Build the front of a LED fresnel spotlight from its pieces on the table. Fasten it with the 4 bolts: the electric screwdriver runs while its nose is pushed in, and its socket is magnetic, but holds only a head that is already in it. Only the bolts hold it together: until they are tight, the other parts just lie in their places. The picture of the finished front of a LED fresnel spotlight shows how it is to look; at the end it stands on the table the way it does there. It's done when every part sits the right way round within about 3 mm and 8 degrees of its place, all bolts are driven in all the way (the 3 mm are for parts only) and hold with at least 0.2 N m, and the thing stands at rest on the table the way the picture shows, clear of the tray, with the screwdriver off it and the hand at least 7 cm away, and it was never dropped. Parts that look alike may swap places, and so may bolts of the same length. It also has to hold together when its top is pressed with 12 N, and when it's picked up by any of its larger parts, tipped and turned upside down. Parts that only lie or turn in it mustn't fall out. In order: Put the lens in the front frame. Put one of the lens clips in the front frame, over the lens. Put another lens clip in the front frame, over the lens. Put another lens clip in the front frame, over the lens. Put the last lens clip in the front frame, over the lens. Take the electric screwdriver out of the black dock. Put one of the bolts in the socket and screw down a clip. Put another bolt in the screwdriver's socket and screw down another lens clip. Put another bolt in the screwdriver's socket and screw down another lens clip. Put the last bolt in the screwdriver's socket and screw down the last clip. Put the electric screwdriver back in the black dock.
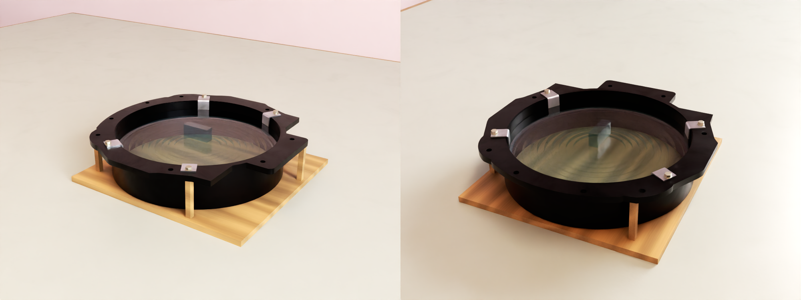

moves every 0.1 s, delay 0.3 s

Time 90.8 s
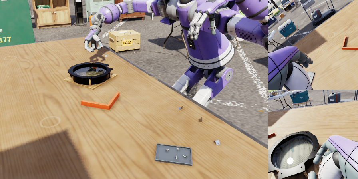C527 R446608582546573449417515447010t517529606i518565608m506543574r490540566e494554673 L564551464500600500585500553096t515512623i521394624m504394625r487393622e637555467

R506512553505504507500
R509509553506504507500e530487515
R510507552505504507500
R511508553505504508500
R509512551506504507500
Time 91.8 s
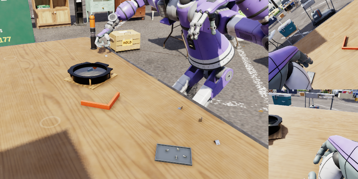C527 R450622636517588455408497461010t517529606i518565608m506543574r490540566e523543690 L564551464500600500585500553096t515512623i521394624m504394625r487393622e637555467

R500502500
hold
hold
R500500500
hold
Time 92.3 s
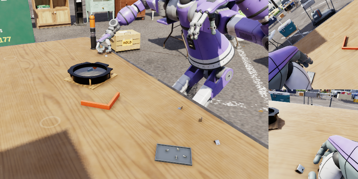C527 R450630638515588455408496461010t517529606i518565608m506543574r490540566e522549690 L564551464500600500585500553096t515512623i521394624m504394625r487393622e637555467

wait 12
R501500498
R503502494
R505503489
R506505485500501500500
R506505485
R504506490
R502505495
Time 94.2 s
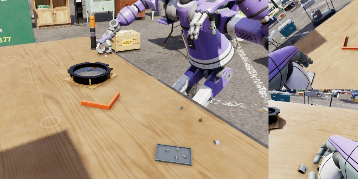C527 R451631636515588455408496461010t517529606i518565608m506543574r490540566e522549690 L564551464500600500585500553096t515512623i521394624m504394625r487393622e637555467

R500503498
hold
hold
hold
hold
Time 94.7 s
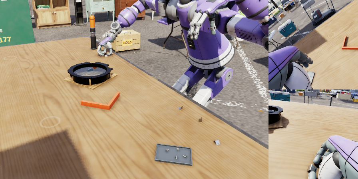C527 R453633632515588455408496462010t517529606i518565608m506543574r490540566e521549690 L564551464500600500585500553096t515512623i521394624m504394625r487393622e637555467

hold
R500501500
hold
R501502500
R501502500
R500500500
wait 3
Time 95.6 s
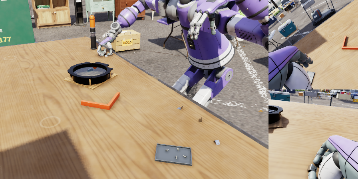C527 R453634632515588455408496462010t518529606i518565608m506543574r490540566e521549690 L564551464500600500585500553096t515512623i521394624m504394625r487393622e637555467

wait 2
Rt500499500
R501500500t500505500i500495500
hold
Rt500504500i501495500
Rt500502500i501495500
Ri501495500
Rt500497500i500499499
Rt500500499i500499498m500500498r500500499
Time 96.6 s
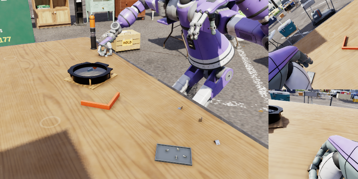C527 R453634632515588455408496462004t518533606i518561608m506543574r490540566e521549690 L564551464500600500585500553096t515512623i521394624m504394625r487393622e637555467

Rm500500497r500500497
Rt500502499i500497499m500500497
Rm500500497r500500497
Rm500500497r500501498
Rr500501498
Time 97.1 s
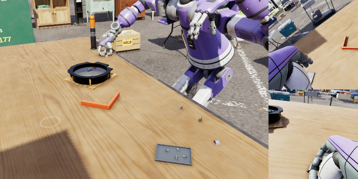C527 R453634632515588455408496462003t517533606i519558607m506544572r490540564e521549690 L564551464500600500585500553096t515512623i521394624m504394625r487393622e637555467

hold
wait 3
R500500500
R500494499
R499486498
R499473498t500501500i500497499
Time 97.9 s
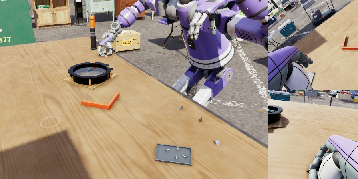C527 R453633632515588455408496462002t517534606i518558608m506544569r490541561e521549690 L564551464500600500585500553096t515512623i521394624m504394625r487393622e637555467

R498461497
R496452493
R492449488
R482462476502499501500
R472479464504499502500
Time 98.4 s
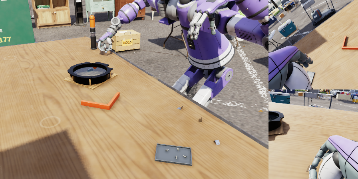C527 R453623631515588455408496462001t517534606i519557608m506544568r490541561e524543690 L564551464500600500585500553096t515512623i521394624m504394625r487393622e637555467

R466494456505498502500
R465499454505499503500
R465500455505499503500
R464500456506499503500t500502499
R464499456507499503500
